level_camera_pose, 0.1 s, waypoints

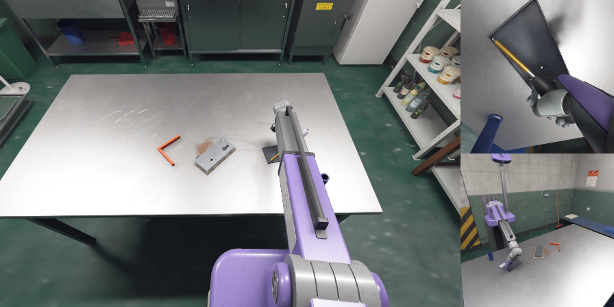R 333 848 595, 55 29 -78, 0 94 35, 0, tips 36 66 102, 19 32 74, 5 29 74, -9 26 69, -20 27 69. Base. Head 1 55. Camera 894, 0 82 57, 100 0 0
R583712399555529422500594535000t500500500i500500500m500500500r500500500l500500500 B500500500 E500500

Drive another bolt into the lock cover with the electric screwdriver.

R584711399555530422500593536000t498505497i501499491r499502483l503500482 E495500
